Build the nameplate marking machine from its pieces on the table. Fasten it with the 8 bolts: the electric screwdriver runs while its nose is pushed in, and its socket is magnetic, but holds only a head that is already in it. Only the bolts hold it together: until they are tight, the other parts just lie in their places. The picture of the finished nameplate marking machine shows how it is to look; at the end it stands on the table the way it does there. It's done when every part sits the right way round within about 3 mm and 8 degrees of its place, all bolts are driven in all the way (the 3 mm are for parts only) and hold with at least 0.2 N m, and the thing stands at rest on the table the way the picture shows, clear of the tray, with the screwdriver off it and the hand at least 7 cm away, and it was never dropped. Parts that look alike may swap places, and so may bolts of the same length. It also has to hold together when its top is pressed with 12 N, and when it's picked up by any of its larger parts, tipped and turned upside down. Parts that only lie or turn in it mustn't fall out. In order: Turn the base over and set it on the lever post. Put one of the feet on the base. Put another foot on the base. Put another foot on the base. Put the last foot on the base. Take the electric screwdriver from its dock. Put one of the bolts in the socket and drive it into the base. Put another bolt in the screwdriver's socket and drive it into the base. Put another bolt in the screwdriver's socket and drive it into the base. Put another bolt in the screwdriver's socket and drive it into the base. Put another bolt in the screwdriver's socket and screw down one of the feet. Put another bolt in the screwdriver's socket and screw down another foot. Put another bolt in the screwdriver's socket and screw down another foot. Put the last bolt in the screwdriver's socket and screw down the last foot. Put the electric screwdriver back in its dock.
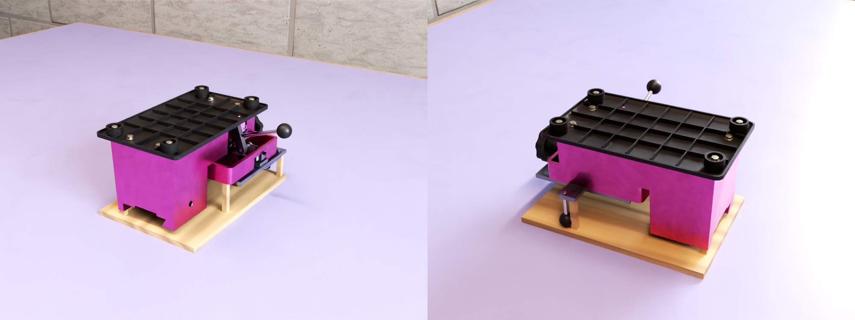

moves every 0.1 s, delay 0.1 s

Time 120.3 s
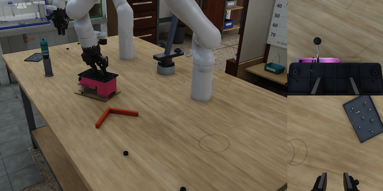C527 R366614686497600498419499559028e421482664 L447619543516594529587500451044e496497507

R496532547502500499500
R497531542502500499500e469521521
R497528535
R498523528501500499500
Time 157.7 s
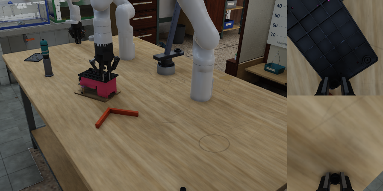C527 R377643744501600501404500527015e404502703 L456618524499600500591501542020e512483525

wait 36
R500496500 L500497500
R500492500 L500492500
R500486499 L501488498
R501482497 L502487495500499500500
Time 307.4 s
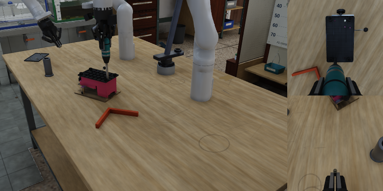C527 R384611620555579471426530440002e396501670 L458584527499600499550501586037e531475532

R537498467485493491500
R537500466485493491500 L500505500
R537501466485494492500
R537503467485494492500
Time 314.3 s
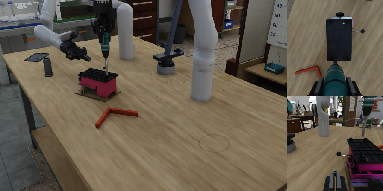C527 R428616581582530451449501414002e375532667 L457576529499600499551501586037e533474532

L486492524500502500500
L482494531500502500500
L479494537500502500500e481508516
L477493542500503500500
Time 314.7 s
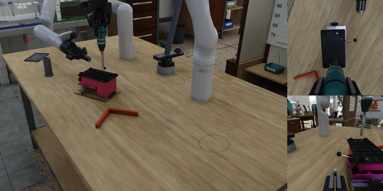C527 R428616581582530451449501414002e375532667 L450573542499600499553501585037e527476537

L476493545500503500500
L475494546500502500500
L475494546500503500500
L476494543500503500500
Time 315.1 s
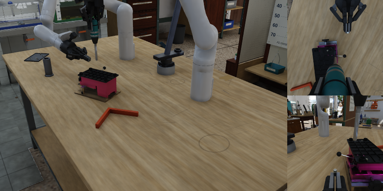C527 R428616581582530451449501414002e375532667 L439570561500600499557501582037e516482545

L478493540500502501500
L481494534501502501500
L484496528
L488498519500501500500
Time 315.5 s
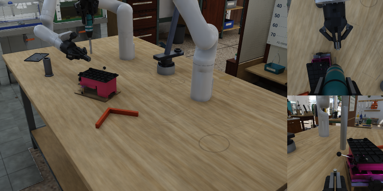C527 R428616581582530451449501414002e375532667 L431568576499600499559501581037e507489552

L493500514500501500500
L496503508
L498504503
L500503500
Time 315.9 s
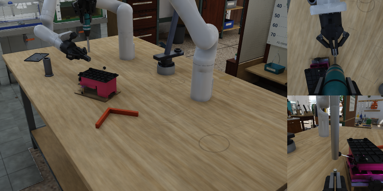C527 R428616581582530451449501414002e375532667 L429569580499600499560501580037e504492554

hold
hold
hold
hold
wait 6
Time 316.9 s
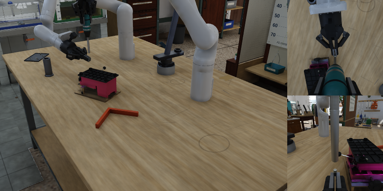C527 R428616581582530451449501414002e375532667 L429570580499600499560501580037e504491554

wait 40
L500500500
L500502500500501500500
L500505500
L500508500500502500500
L500510500
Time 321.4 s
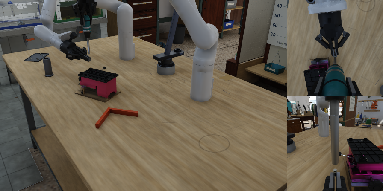C527 R428616581582530451449501414002e375532667 L429572580499600499561501579037e504491554

L501507499
R500499500 L500503500
L500501500
L500501500
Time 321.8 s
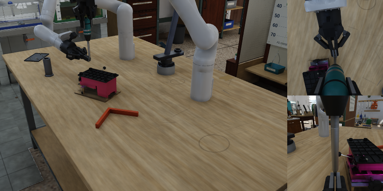C527 R428615581582530451449501414002e375532667 L429574580499600499561501579037e504491554

hold
L500501500
hold
L500501500
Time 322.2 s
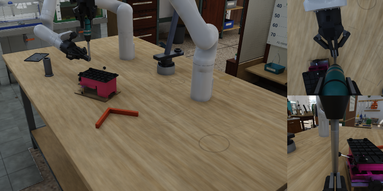C527 R427615581582530451449501414002e375532667 L429575580499600499561501579037e504491554

hold
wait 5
R500499500499500500500
hold
hold
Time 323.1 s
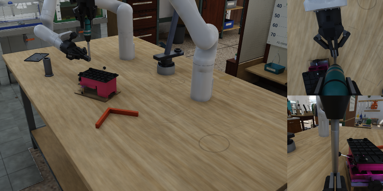C527 R428616581582530451449500414002e375532668 L429575580499600499561501579037e504491554

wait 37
R500500500500500500514
R500500500500500500504
R499499501 L500499500
R495499503 L500496500
R490498506501500500500 L500493498
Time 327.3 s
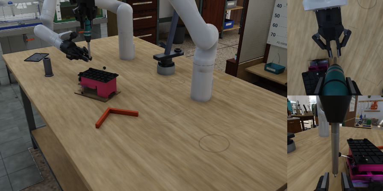C527 R427615581582530451449500414020e375531668 L429576580500600499561501579037e504491554

R486496509502501500500 L499493494
R483495510504501500500 L499495487
R482494512507502501500 L499497478
R479493515511503501500 L500499468
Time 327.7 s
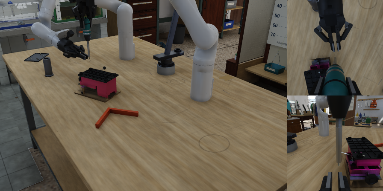C527 R421613585581533451448504415010e377527670 L429574576499600499562501579037e505490551

R474493520515504502500 L500500458
R469493524518505502500 L499500453e506492482
R464492527520507503500 L499501453
R461493530522508504500 L499501459
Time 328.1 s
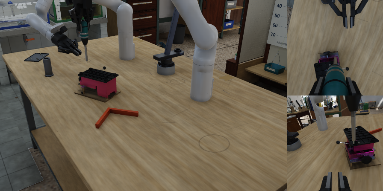C527 R409611593576546455441521422010e384516670 L429574558499600499562501579037e507487544

R461494530522509504500 L499500467
R461497530522510504500 L500502477
R460499530522510505500 L500506487
R460500530521511505500 L500510494
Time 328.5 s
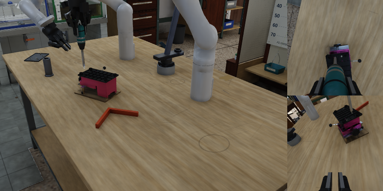C527 R392609606567564462429540441010e391507668 L429576546499600499561501579037e507486539

R460502531520512506500 L500509498
R459505532520513506500 L500507499
R459506530519514507500e504496487 L500502500
R459508531519514507500
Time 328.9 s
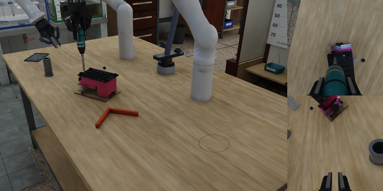C527 R375611620555578472417547469010e393504664 L428579545499600499561501579037e506487539

R459509530518515508500
R460512530517515508500
R460514530516516509500
R461516530516516509500
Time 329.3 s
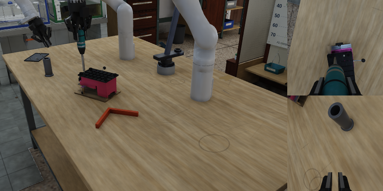C527 R357615633541589482409542501010e392505661 L428579545499600499561501579037e506487539

R459517531515517510500
R459519532514517511500
R459521531514517512500
R461521529513517511500
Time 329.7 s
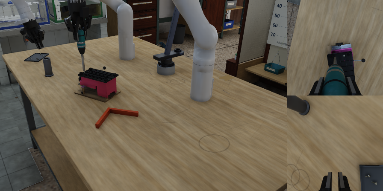C527 R339623647525597494409526532010e390508657 L428579545499600499561501579037e506487539

R464520527510516511500
R470519524508513510500
R476517518507510509500
R482515512505508507500
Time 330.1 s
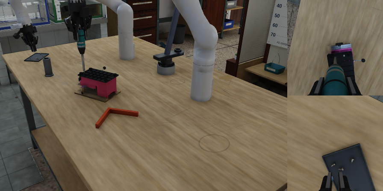C527 R325631658512599504416507553010e387513655 L428579545499600499561501579037e506487539

R488516508503505505500
R494516504502502503500
R498514501501501501500
R499509500
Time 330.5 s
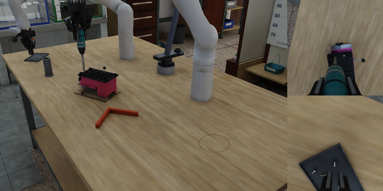C527 R320637661506599508419500559010e385516654 L428579545499600499561501579037e506487539

hold
hold
hold
hold
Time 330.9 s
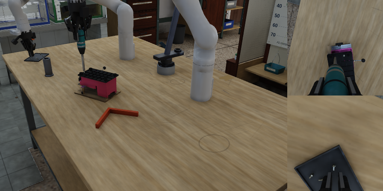C527 R320639662506599508420500559010e384517654 L428579545499600499561501579037e506487539

hold
hold
hold
hold
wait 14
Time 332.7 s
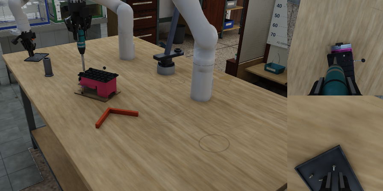C527 R320639662506599508420500559010e384517654 L428579545499600499561501579037e506487539

hold
hold
hold
hold
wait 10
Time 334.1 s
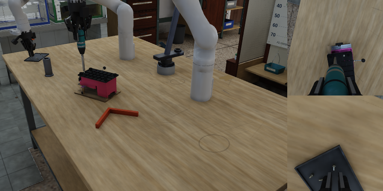C527 R320639662506599508420500559010e384517654 L428579545499600499561501579037e506487539

hold
hold
hold
hold
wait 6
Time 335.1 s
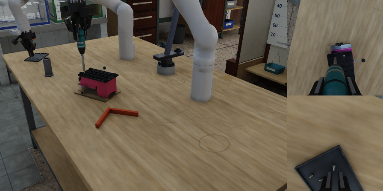C527 R320639662506599508420500559010e384517654 L428579545499600499561501579037e506487539

hold
hold
hold
hold
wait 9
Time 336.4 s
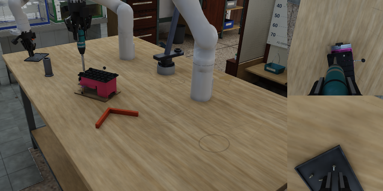C527 R320639662506599508420500559010e384517654 L428579545499600499561501579037e506487539

hold
hold
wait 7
R500501500 L500500500
R501503499500501500500 L500501500
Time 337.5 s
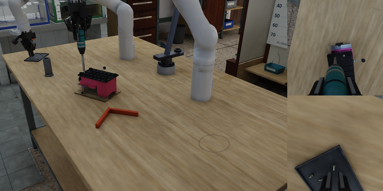C527 R320639662506599508420500559010e384517654 L428579545499600499561501579037e506487539

R501506499500502500500 L500502500
R501508499500503500500 L500502500
R501507500 L500501501
R501506499 L500501501
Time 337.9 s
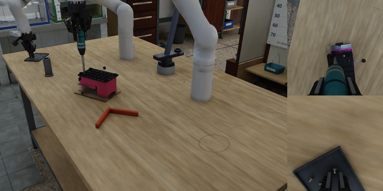C527 R320641661506599508421500562010e384518653 L428580545499600499561501579037e506487539

L500501501
R500501500500500500490 L500501500
L500501500
L500501500
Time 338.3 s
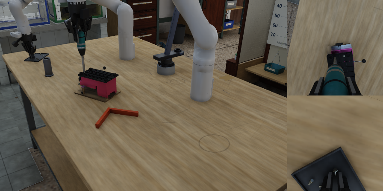C527 R321643661506599508422500562002e383518653 L428581545499600499561501579037e506487539

L500500500
hold
hold
hold
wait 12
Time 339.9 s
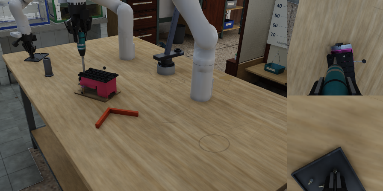C527 R321643661506599508422500562002e383518653 L428582545499600499561501579037e506487539

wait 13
R500498499 L500500500
R500494499 L500501500
R500487499 L500503500
R501481499499499499500 L500504500
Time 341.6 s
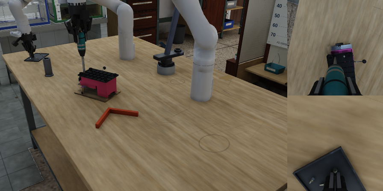C527 R321640661506599508422500562002e384517653 L428582545499600499561501579037e506487539

R506480496498497498500 L500505500
R512482492497495496500 L500507500
R519484485496492494500 L500508500
R526484480494489492500e507490501
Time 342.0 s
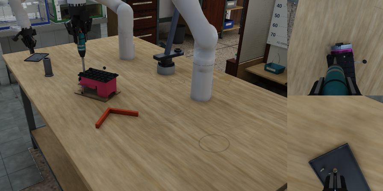C527 R326632657511599504417507556002e387512655 L428583545500600499561501579037e506487539

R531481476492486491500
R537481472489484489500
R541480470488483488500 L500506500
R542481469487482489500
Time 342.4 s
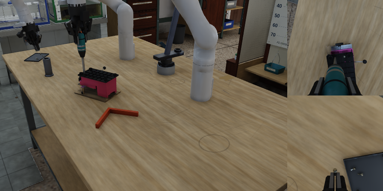C527 R339625647523597496410523537002e390508656 L428583545500600499561501579037e506487539

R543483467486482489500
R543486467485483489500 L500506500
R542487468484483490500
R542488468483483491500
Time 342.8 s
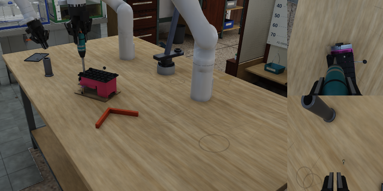C527 R360617631541590483409542502005e394504660 L428583545500600499561501579037e506487539

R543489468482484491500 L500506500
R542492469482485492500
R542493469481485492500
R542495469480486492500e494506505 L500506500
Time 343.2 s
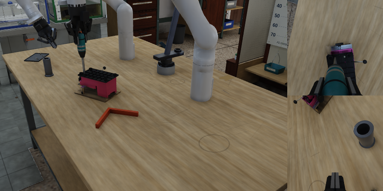C527 R378612617556578472418547469000e394504664 L428583545500600499561501579037e505487539

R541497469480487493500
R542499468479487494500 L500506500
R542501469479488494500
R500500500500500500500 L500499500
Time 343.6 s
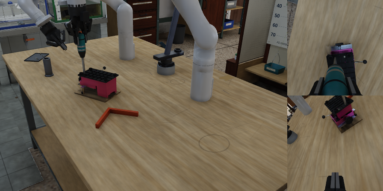C527 R396611604568563463431540440000e390507666 L428584545500600499561501579037e505487539

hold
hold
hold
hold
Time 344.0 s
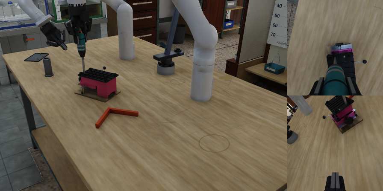C527 R392610607565567465427543447000e392506665 L428583545499600499561501579037e506487539

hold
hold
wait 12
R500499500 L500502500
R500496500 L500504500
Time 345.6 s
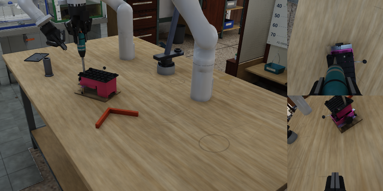C527 R392611607565567465427543447000e391506666 L428583545500600499561501579037e506487539

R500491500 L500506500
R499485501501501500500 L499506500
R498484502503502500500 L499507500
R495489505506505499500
